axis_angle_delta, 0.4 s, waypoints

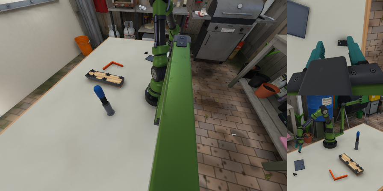R -47 -396 93, -7 -22 -97, -99 -11 9, 55. Camera -3 427 540, 14 -60 -78, -97 -23 0

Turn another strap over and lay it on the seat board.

position: -3.2 1.5 -0.7; rotation: -0.01 -0.37 -0.93 13.1
